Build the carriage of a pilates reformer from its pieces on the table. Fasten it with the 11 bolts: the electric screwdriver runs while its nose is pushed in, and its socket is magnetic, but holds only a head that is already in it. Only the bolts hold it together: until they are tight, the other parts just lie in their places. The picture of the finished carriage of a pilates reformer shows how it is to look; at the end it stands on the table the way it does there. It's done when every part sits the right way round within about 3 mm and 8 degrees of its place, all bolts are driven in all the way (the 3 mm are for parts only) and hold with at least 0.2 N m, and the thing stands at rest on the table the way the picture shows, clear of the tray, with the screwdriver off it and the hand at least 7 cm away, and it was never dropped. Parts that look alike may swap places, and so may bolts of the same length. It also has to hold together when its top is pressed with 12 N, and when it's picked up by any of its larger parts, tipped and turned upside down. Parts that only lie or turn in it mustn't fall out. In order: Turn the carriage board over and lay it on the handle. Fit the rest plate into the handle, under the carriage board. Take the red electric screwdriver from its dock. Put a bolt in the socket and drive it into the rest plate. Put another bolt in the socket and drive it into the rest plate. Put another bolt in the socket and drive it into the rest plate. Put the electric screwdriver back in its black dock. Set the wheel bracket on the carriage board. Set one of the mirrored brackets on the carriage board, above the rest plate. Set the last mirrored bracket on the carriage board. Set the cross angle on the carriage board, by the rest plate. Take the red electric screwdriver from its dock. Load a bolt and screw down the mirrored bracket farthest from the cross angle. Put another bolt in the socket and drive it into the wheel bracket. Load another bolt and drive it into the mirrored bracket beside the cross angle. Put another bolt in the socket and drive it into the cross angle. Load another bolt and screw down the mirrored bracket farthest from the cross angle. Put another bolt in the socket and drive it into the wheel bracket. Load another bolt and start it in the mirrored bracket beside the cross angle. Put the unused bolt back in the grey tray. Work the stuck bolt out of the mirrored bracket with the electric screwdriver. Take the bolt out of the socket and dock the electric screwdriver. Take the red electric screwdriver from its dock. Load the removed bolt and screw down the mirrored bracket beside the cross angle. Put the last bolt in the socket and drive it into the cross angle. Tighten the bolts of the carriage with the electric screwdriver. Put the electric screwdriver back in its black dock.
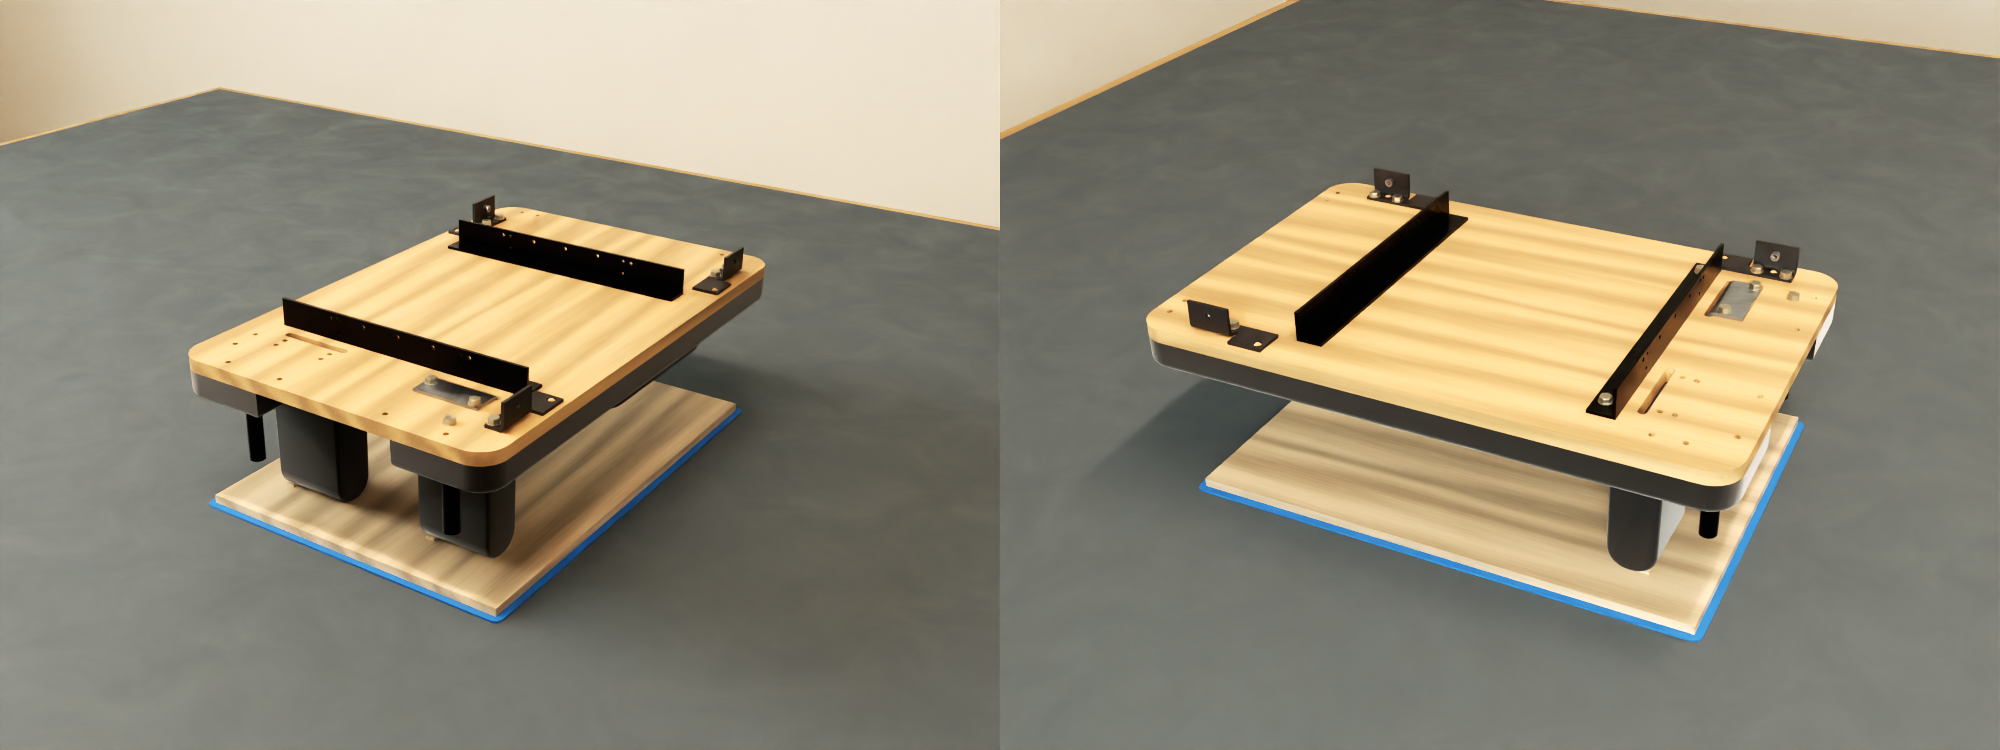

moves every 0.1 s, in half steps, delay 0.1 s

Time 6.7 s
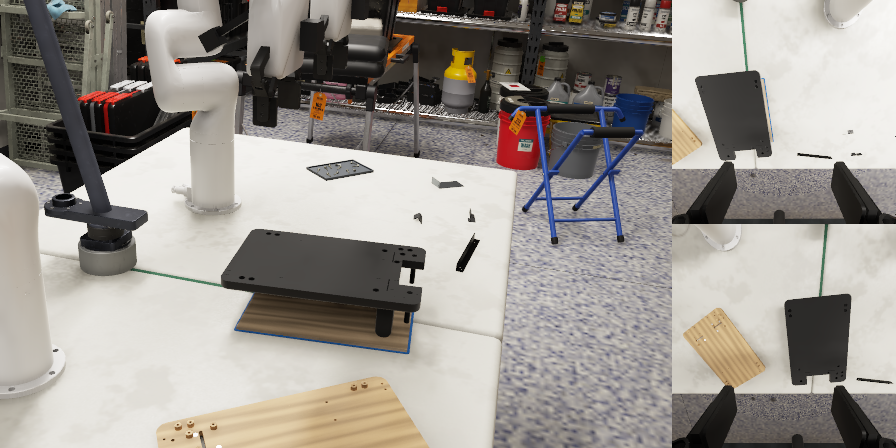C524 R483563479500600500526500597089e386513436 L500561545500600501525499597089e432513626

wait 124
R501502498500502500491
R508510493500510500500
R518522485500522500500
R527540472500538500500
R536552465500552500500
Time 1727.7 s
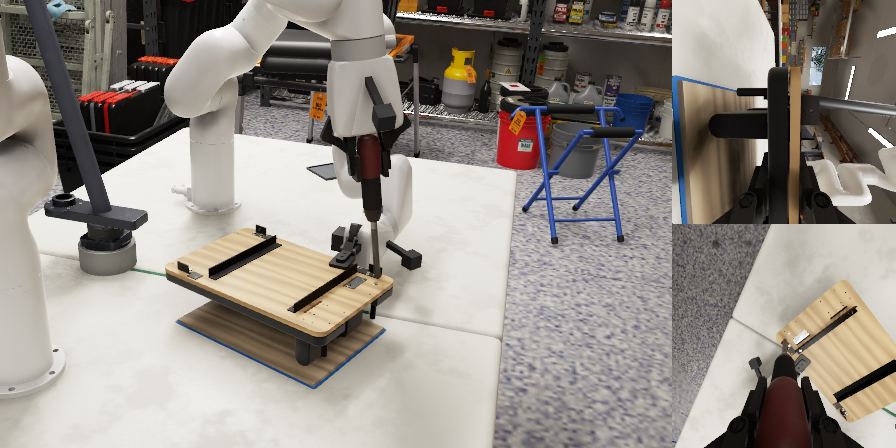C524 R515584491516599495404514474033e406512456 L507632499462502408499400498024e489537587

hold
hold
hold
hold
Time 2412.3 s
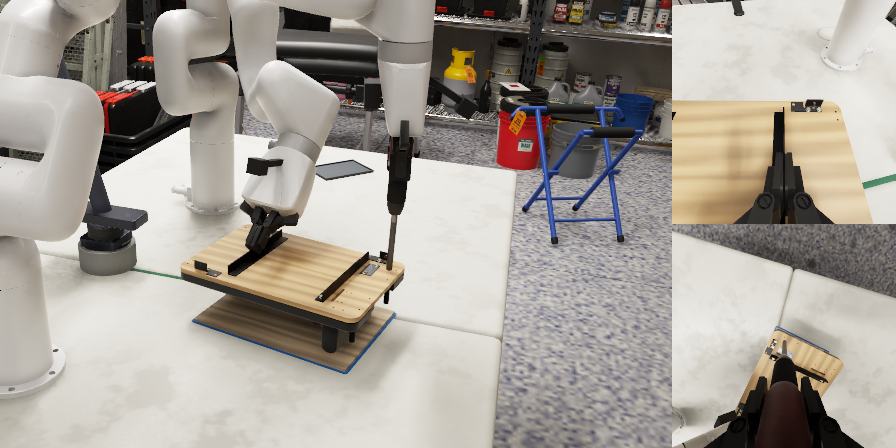C524 R526585496503600500500500400033e418526490 L473623504467570437411498545001e443512601

hold
hold
hold
hold
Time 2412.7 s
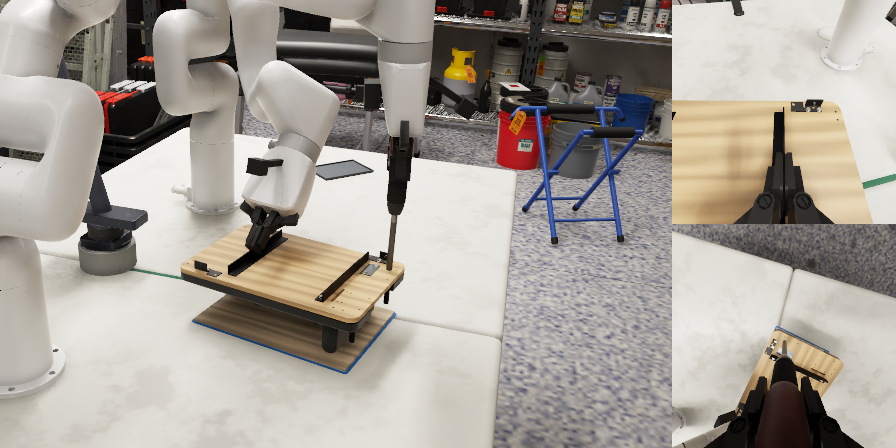C524 R526585496503600500500500400033e418526490 L473623504467570437411498545001e443512601

hold
hold
hold
hold
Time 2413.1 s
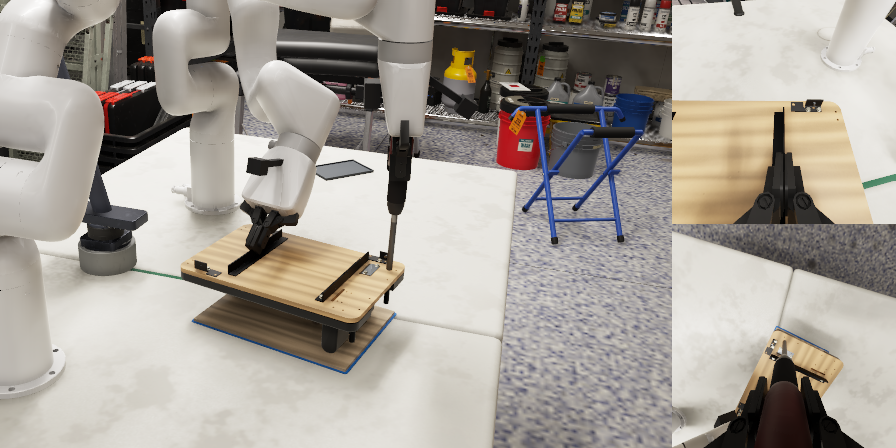C524 R526585496503600500500500400033e418526490 L473623504467570437411498545001e443512601

hold
hold
hold
hold
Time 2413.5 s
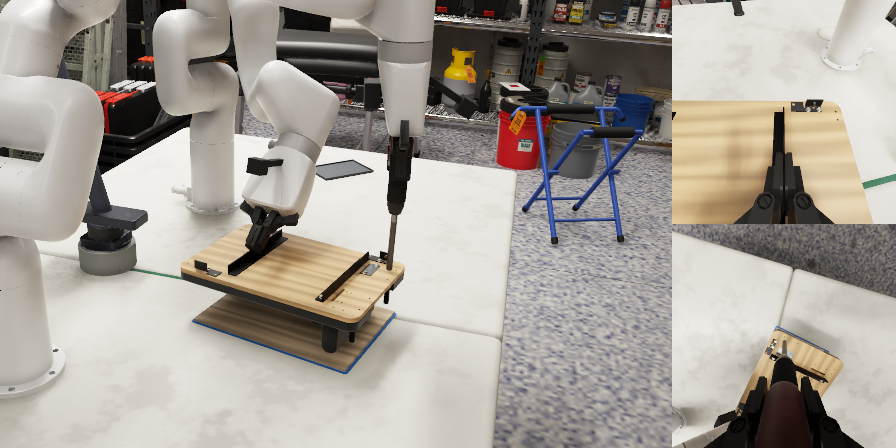C524 R526585496503600500500500400033e418526490 L473623504467570437411498545001e443512601

hold
hold
hold
hold
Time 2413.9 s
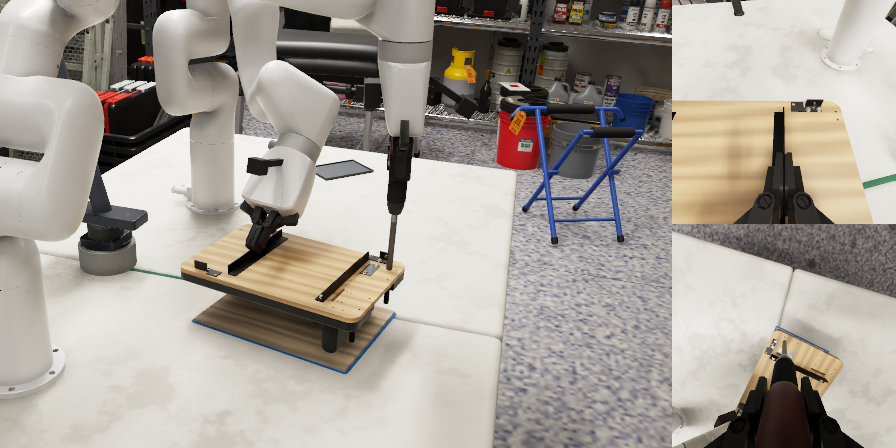C524 R526585496503600500500500400033e418526490 L473623504467570437411498545001e443512601

hold
hold
hold
hold
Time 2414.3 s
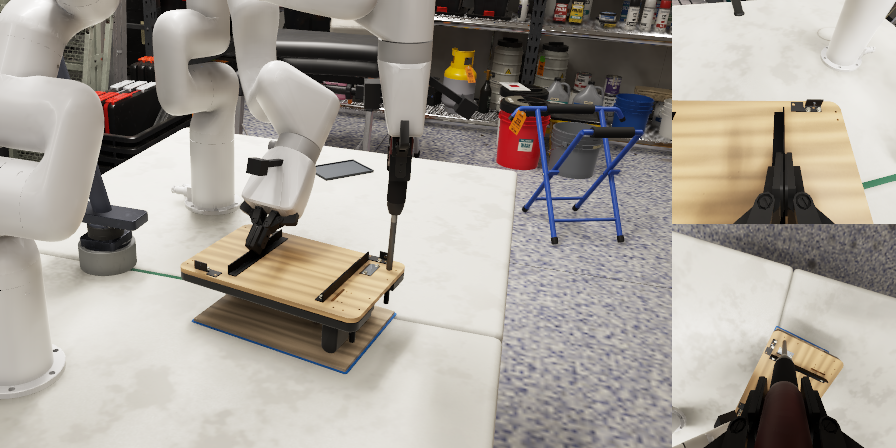C524 R526585496503600500500500400033e418526490 L473623504467570437411498545001e443512601

hold
hold
hold
hold
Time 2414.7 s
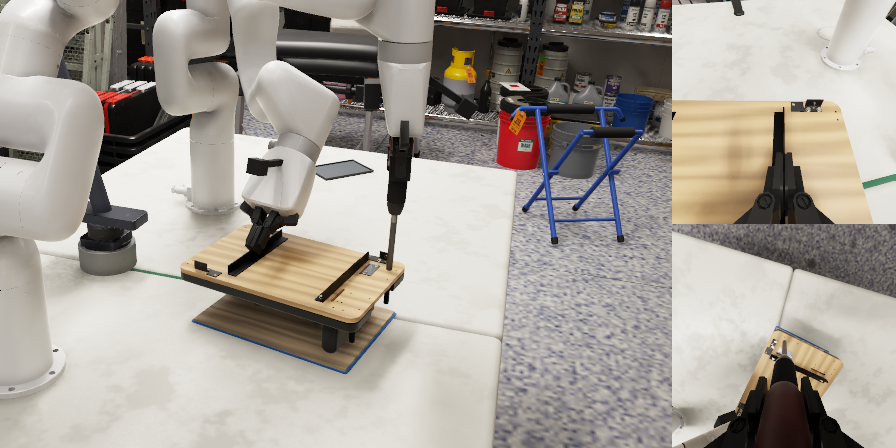C524 R526585496503600500500500400033e418526490 L473623504467570437411498545001e443512601

hold
hold
R500498500
hold
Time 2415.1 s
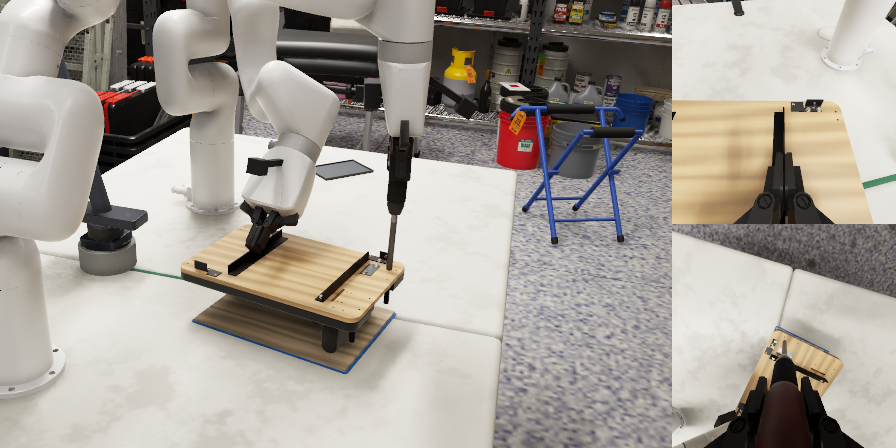C524 R526585496503600500500500400033e418526490 L473623504467570437411498545001e443512601

hold
R500502500
R500508500
R498512499
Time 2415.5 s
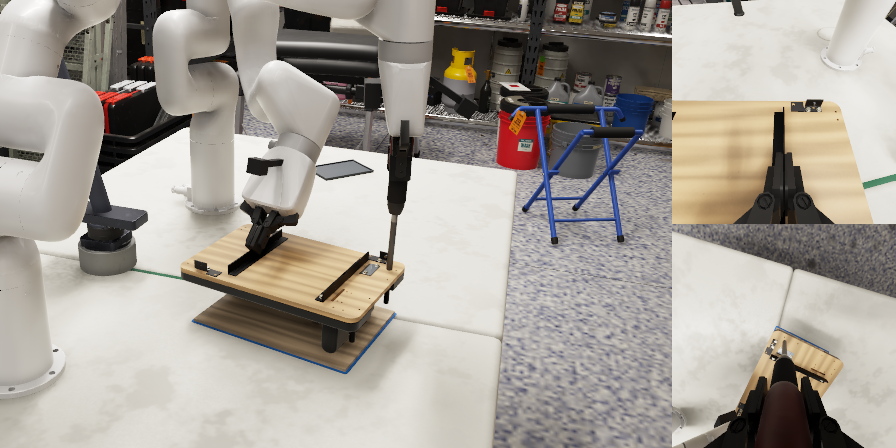C524 R526585496503600500500500400033e418526490 L473623504467570437411498545001e443512601

R498514499
R498514499 L503502499
L503504499
hold
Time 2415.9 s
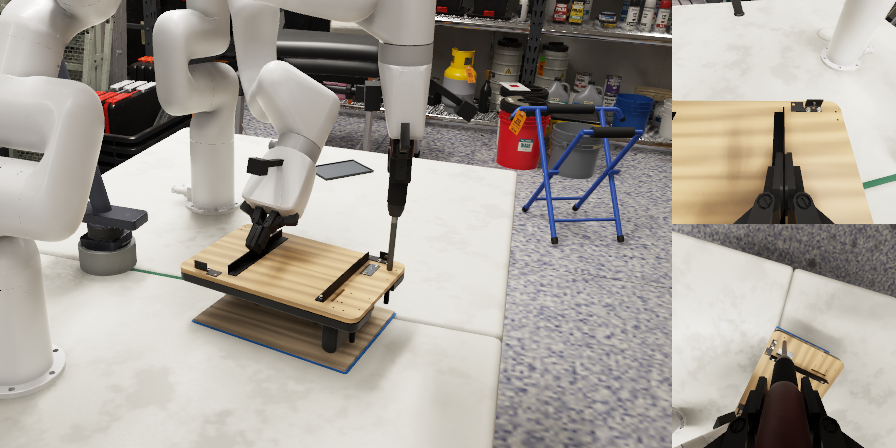C524 R526586496503600501500501400033e418526490 L473623504467570437411498545001e443512601

R499512502
hold
hold
R498512499
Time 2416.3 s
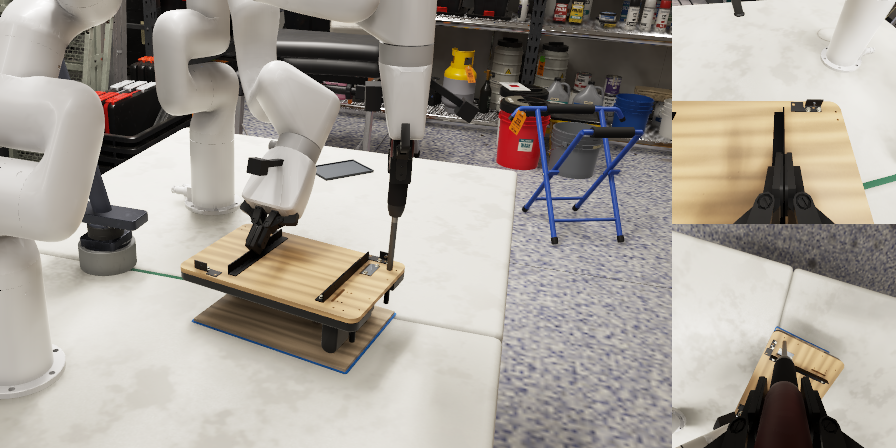C524 R526586496503600501500501400033e418526490 L473623504467570437411498545001e443512601

hold
R498506499
R498502499 L503502499
R498500499
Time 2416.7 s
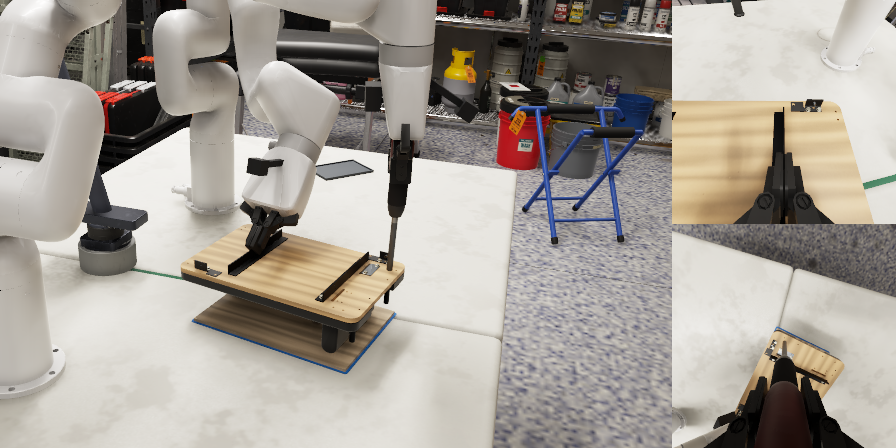C524 R526586496503600501500501400033e418526490 L473623504467570437411498545001e443512601

R500500500 L503500499
R500500500
R500500500
R498498499
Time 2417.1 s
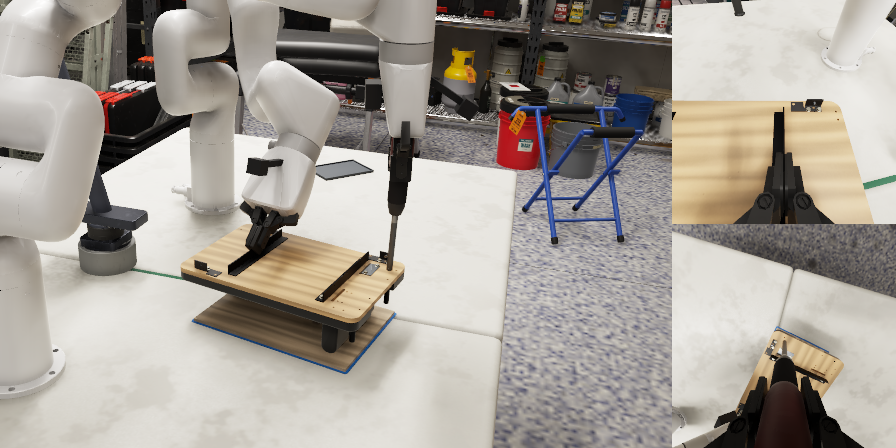C524 R526585496503600501500501400033e418526490 L473623504467570437410498544001e443512601

L503500499
hold
R500498500
hold
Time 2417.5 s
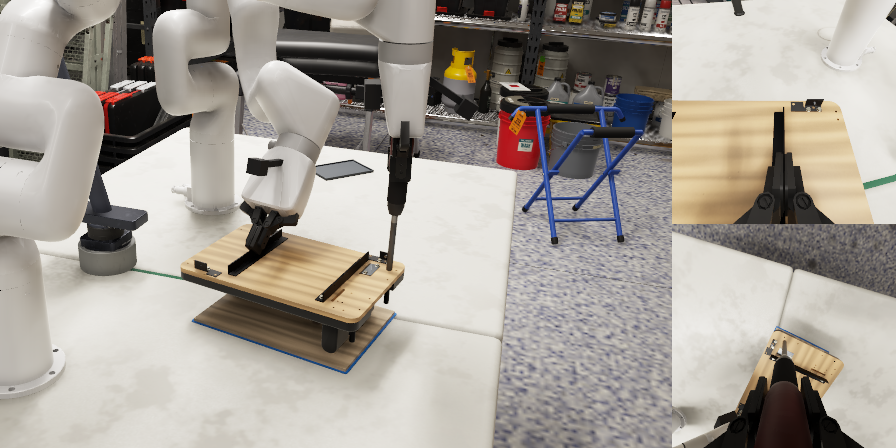C524 R526585496503600501500501400033e418526490 L473623504467570437410498545001e443512601

hold
hold
hold
hold
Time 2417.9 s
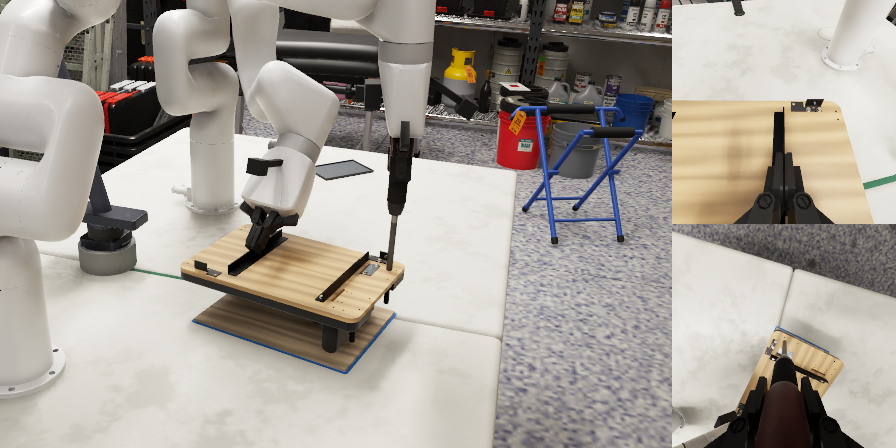C524 R526585496503600501500501400033e418526490 L473623504467570437410498545001e443512601

hold
hold
hold
hold
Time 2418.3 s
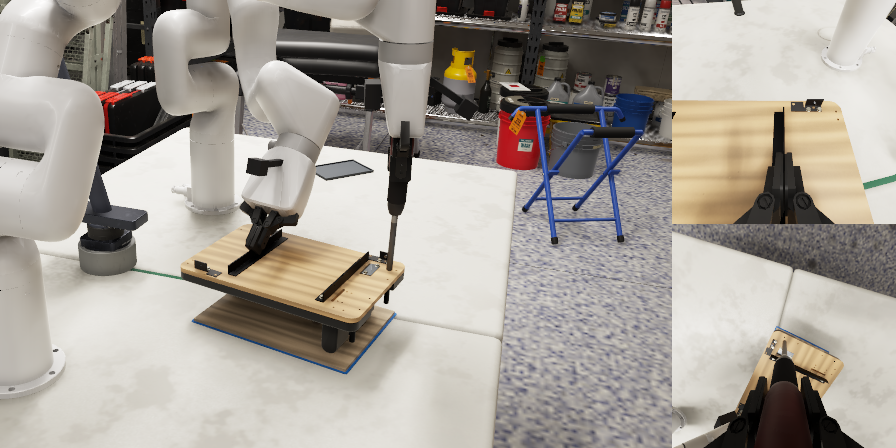C524 R526585496503600501500501400033e418526490 L473623504467570437410498545001e443512601

hold
hold
hold
hold
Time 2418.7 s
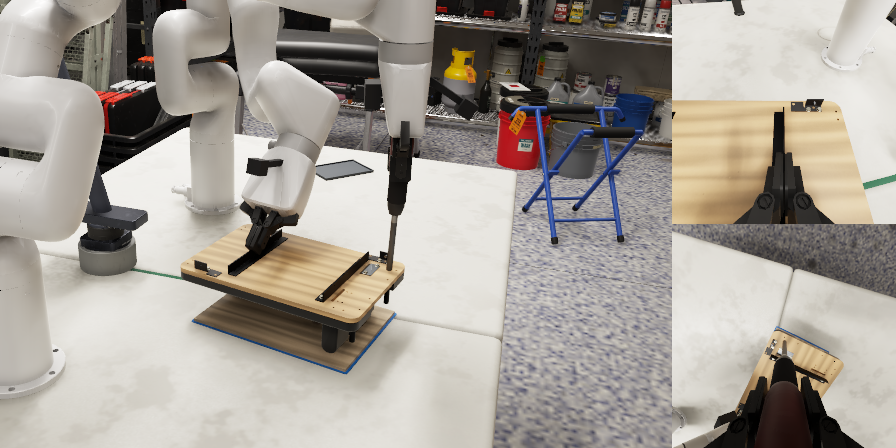C524 R526585496503600501500501400033e418526490 L473623504467570437411498545001e443512601

hold
hold
hold
hold
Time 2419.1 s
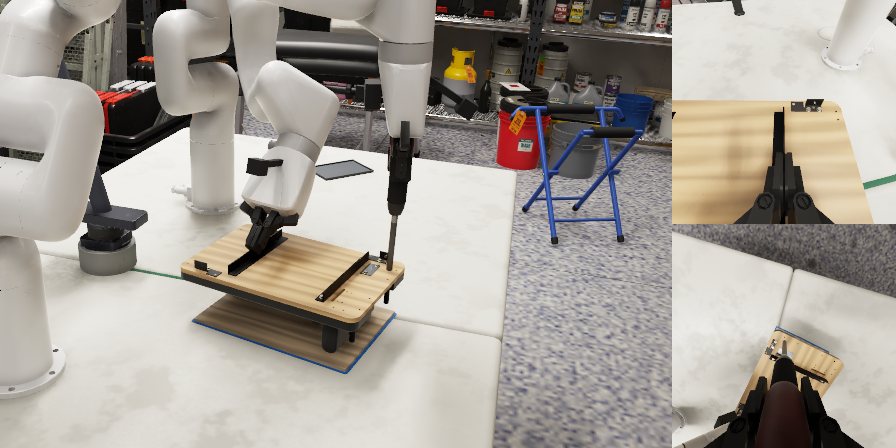C524 R526585496503600501500501400033e418526490 L473623504467570437410498545001e443512601

hold
hold
hold
hold
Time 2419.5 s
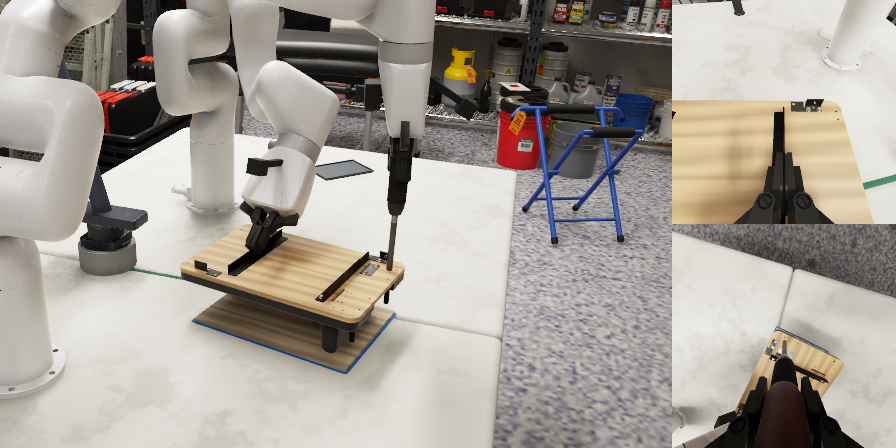C524 R526585496503600501500501400033e418526490 L473623504467570437410498545001e443512601

hold
hold
hold
hold
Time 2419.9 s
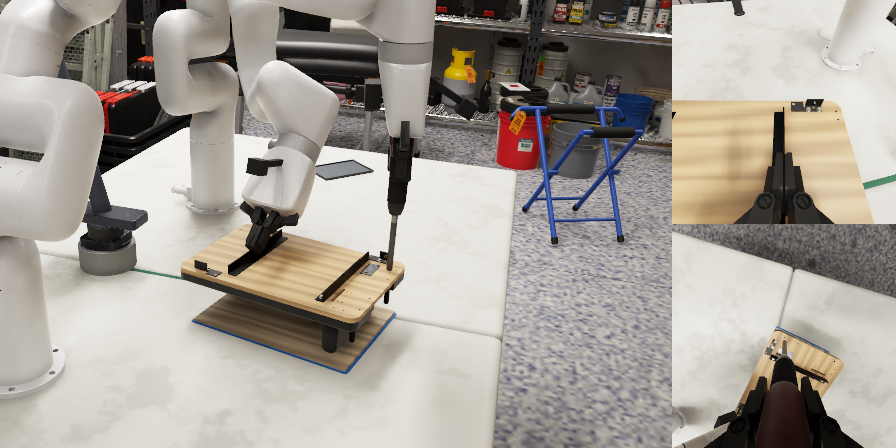C524 R526585496503600501500501400033e418526490 L473623504467570437411498545001e443512601

hold
hold
hold
hold
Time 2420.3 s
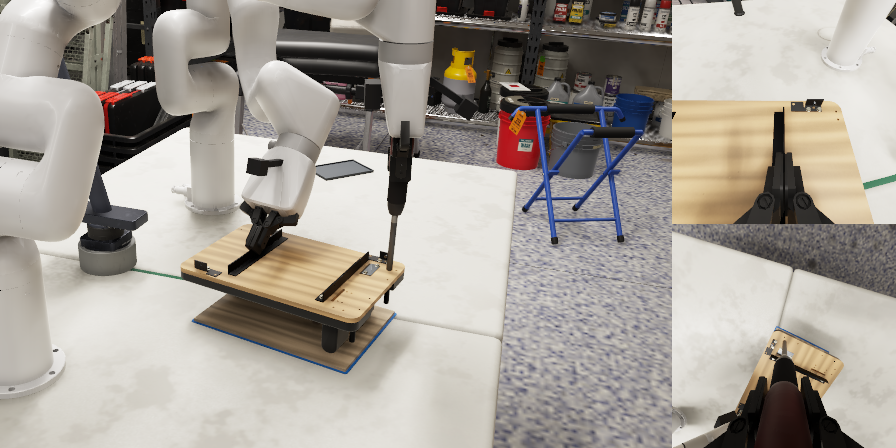C524 R526585496503600501500501400033e418526490 L473623504467570437410498545001e443512601

R500502500
R499504502
R499508502
R499512502 L502502501
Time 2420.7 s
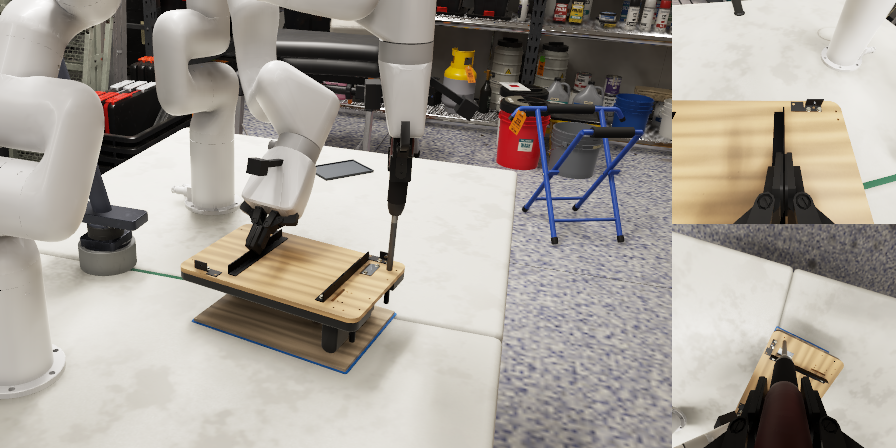C524 R526585496503600501500501400033e418526490 L473623504467570437411498545001e443512601

R500514500
L503504499
R500512500
hold
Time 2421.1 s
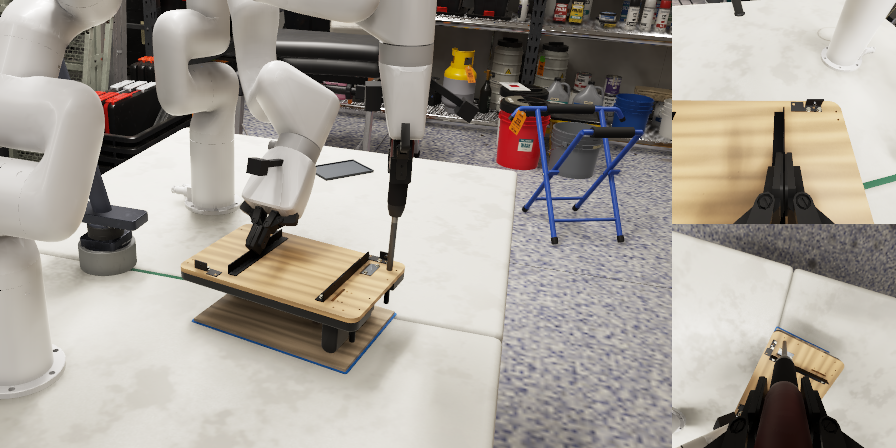C524 R526586496503600501500501400033e418526490 L473623504467570437411498545001e443512601

hold
R497512501 L502504501
hold
hold
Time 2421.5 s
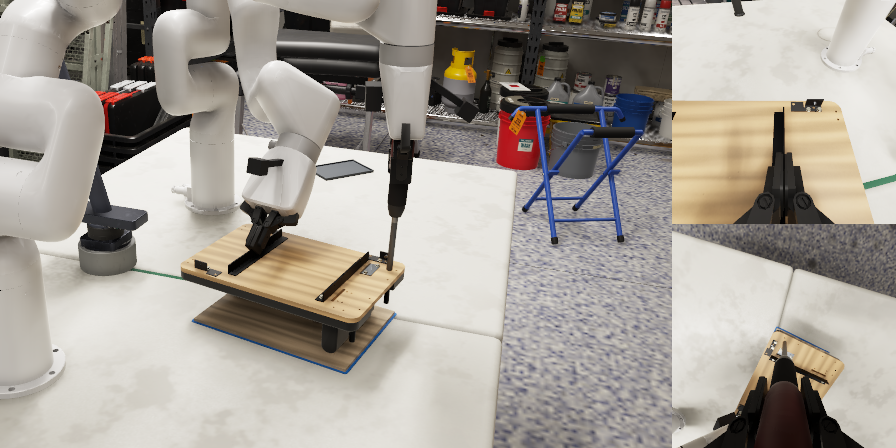C524 R526586496503600500500500400033e418526490 L473623504467570437410498544001e442512601

R497506501 L502504501
R498502499
R498498499 L503502502
R500498500
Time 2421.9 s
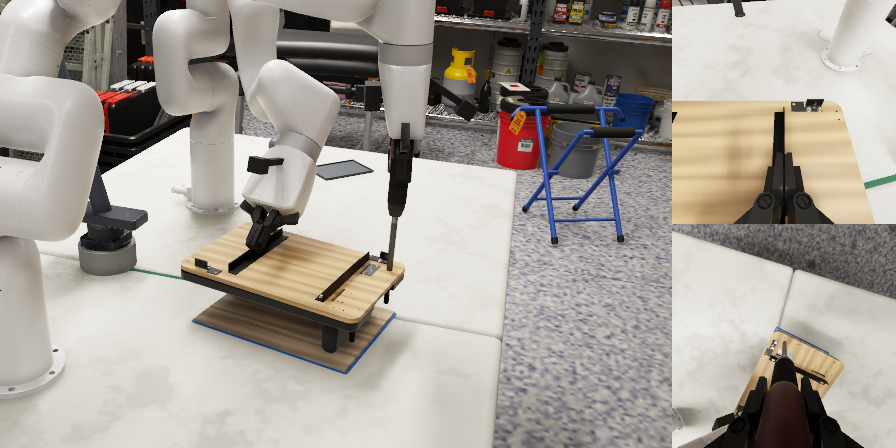C524 R526585496504600501500501400033e418526490 L473623504467570437411498545001e442512601

hold
R499498502 L503500502
hold
R498496499
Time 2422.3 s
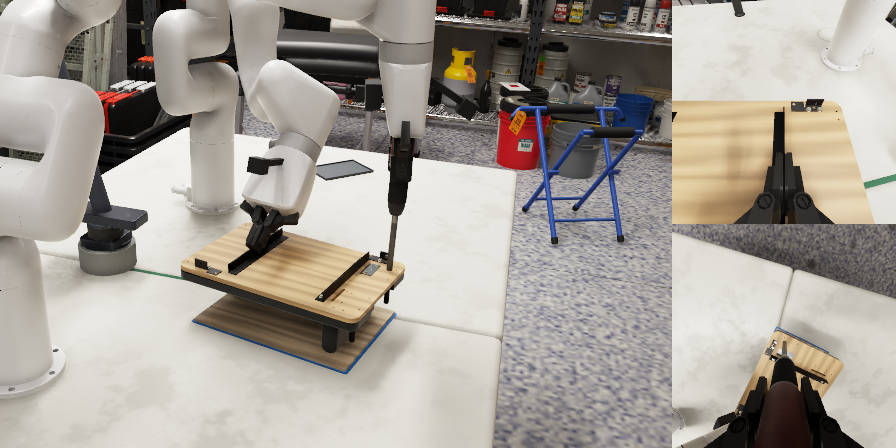C524 R526585496504600500500500400033e418526490 L473623504467570437411498545001e442512601

hold
hold
hold
hold
